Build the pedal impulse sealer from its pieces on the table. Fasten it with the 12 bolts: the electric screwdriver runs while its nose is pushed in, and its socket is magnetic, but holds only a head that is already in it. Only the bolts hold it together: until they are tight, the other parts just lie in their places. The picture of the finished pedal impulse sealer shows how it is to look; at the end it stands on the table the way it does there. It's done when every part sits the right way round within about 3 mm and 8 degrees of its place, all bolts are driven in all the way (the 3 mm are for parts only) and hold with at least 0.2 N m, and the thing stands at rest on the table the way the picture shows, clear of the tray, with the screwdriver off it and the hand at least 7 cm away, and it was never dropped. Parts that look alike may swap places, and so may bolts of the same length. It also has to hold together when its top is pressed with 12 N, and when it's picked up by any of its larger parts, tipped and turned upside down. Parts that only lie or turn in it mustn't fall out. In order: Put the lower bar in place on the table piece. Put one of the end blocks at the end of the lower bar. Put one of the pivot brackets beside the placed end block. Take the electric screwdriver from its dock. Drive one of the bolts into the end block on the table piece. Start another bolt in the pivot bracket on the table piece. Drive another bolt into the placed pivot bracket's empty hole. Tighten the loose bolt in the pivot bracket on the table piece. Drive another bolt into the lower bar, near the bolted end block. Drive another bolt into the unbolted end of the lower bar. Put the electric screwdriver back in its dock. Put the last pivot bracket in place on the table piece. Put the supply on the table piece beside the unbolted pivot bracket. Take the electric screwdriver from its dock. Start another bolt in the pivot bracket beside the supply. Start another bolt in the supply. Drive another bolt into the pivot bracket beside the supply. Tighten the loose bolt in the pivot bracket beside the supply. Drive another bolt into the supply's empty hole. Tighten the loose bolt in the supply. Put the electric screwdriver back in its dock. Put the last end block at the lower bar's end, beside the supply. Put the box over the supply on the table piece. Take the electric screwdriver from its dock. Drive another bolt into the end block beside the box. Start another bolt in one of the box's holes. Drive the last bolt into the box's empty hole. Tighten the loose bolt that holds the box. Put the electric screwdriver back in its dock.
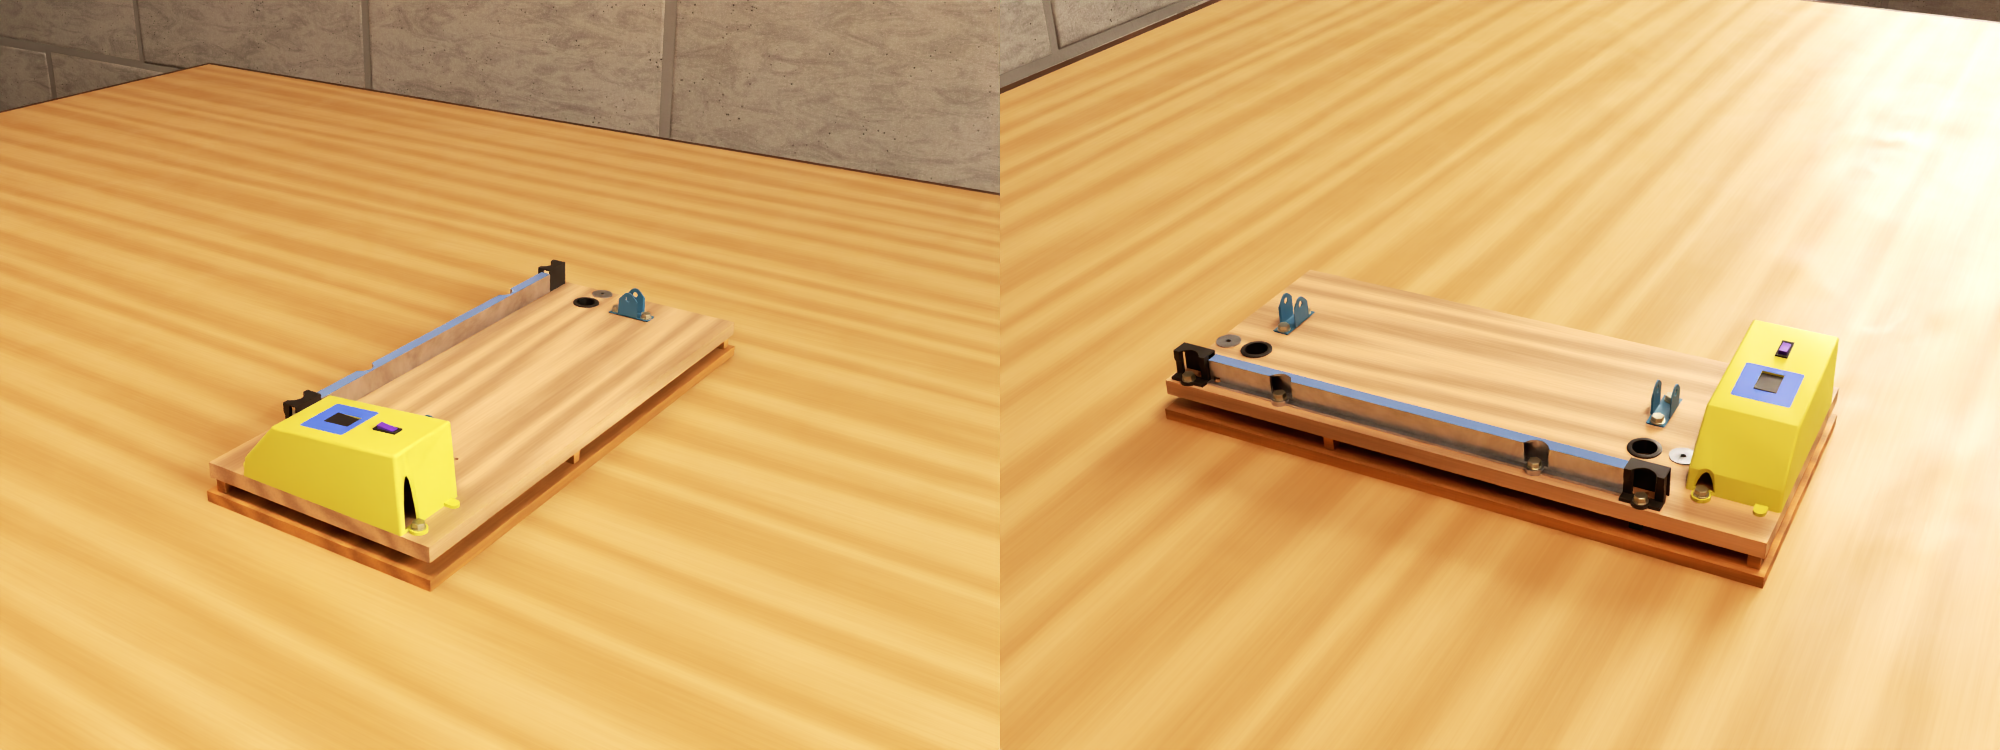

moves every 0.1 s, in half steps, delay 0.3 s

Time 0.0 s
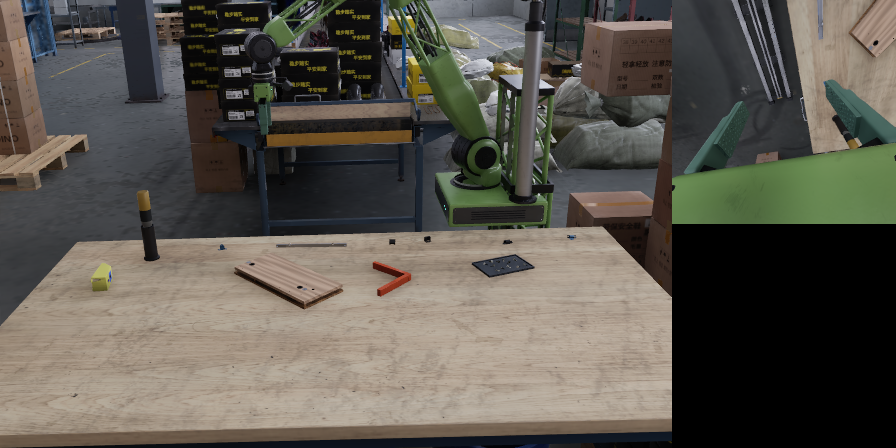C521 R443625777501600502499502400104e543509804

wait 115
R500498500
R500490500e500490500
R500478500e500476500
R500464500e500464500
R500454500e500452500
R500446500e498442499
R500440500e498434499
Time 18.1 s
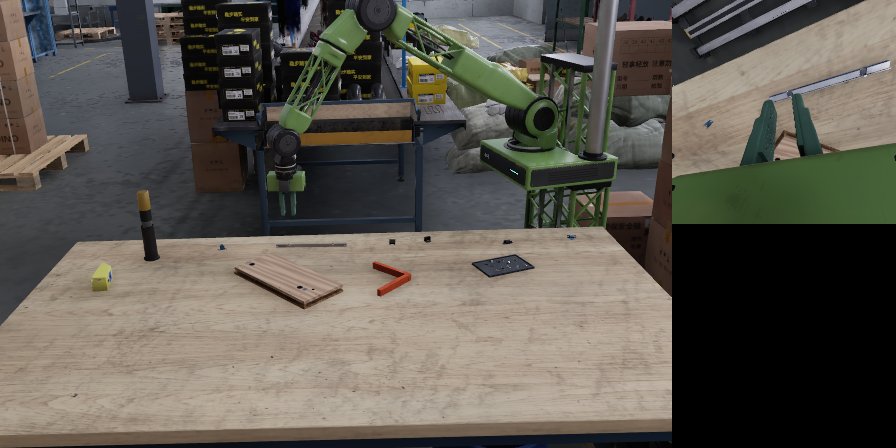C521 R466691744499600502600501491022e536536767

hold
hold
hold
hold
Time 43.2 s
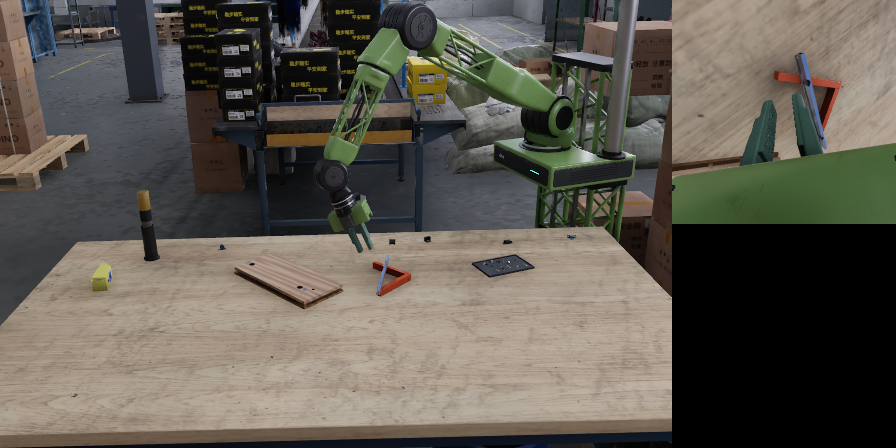C521 R517698696529596493591471471022e552543738

R488496528508502527500
R488496528509502523500
R490498525508502517500
R491498520504502512500
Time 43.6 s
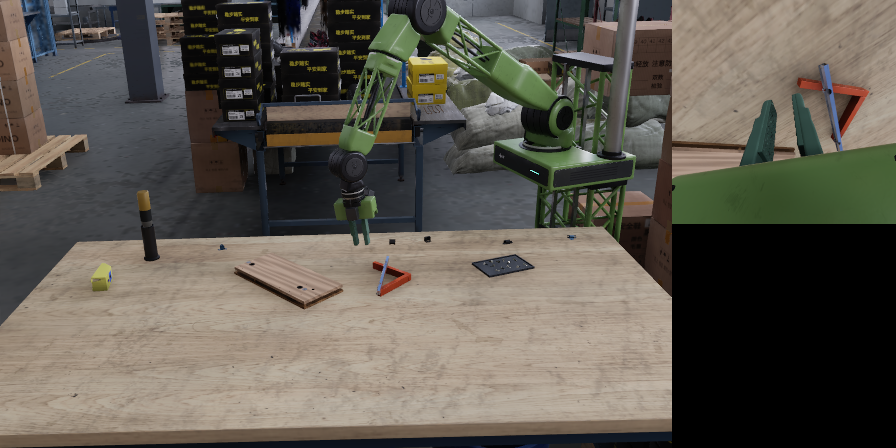C521 R514697702509600498594491468022e558534739

R495498511
R499500504501500503500
hold
hold
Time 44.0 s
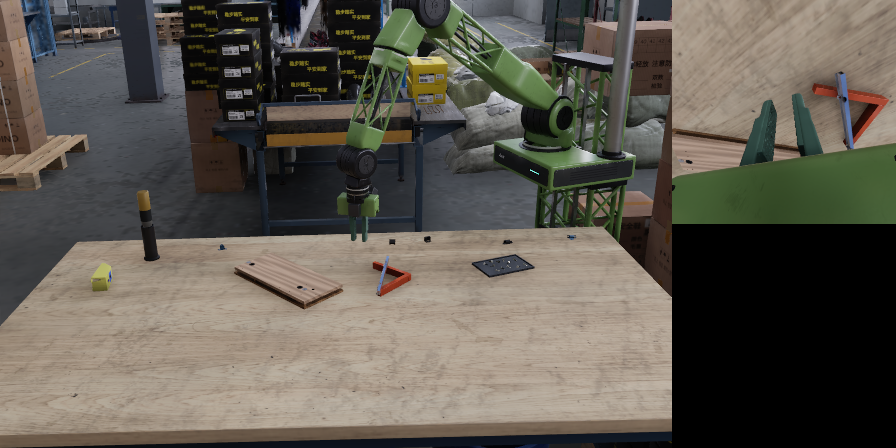C521 R512696707499600501594501466022e559532740

hold
B500500505
B501500519
B502500536
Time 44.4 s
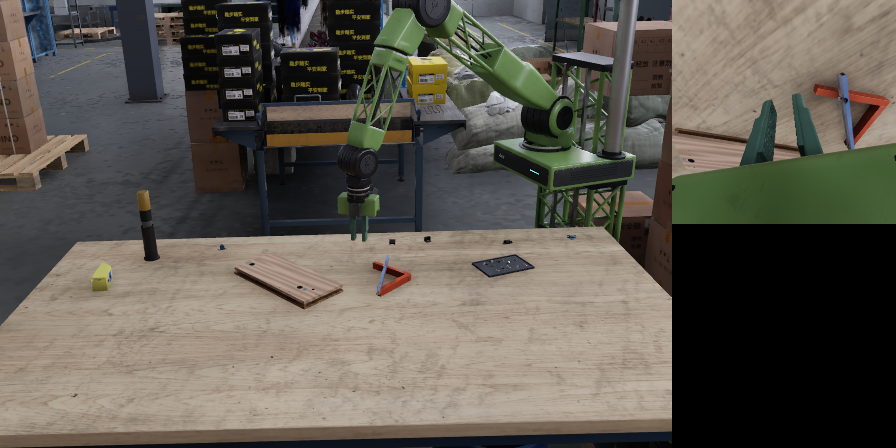C521 R512696706499600501594502466022e560532739

B502499545
B501499542
B501500528
hold
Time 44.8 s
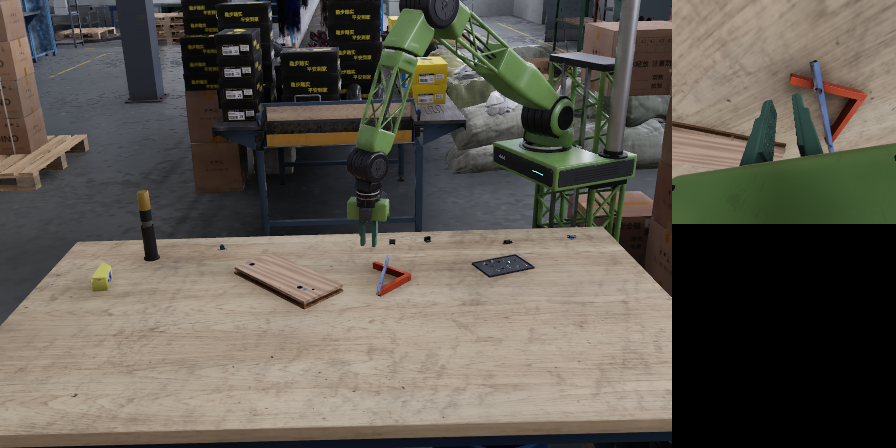C521 R523696690499600501597501475022e567532727

hold
hold
hold
hold
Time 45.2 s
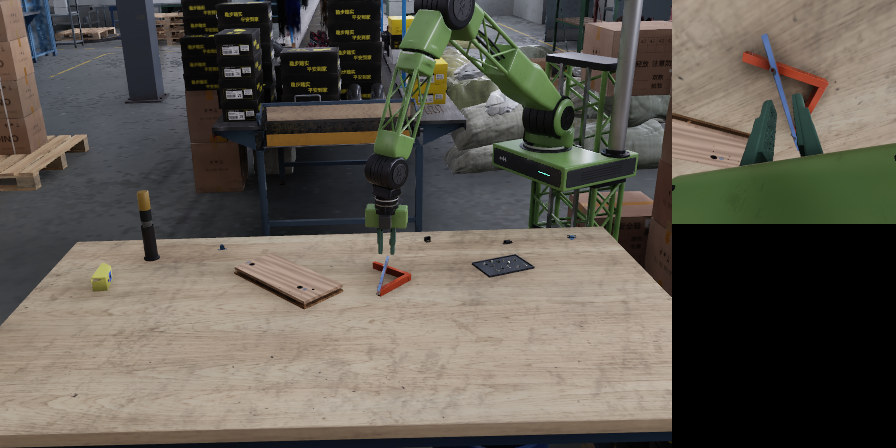C521 R530696682499600501598502480022e572532721

hold
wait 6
R500510500
R500520500
R499528497
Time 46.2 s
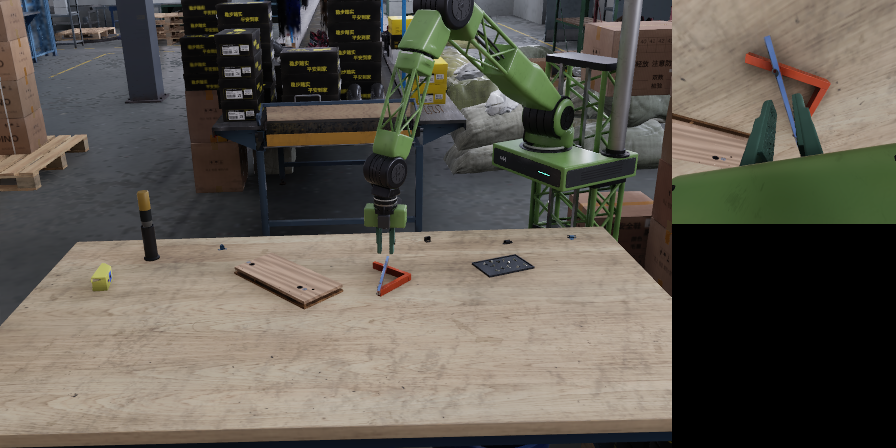C521 R530696682499600501598502480022e572532722

R501530498
R501528498
R501522498
R500512500
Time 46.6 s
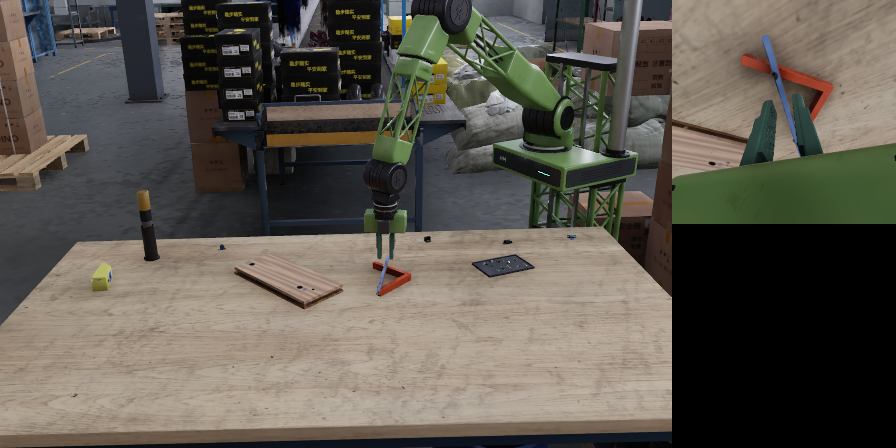C521 R530702682499600501598501480022e570536720

hold
hold
hold
hold
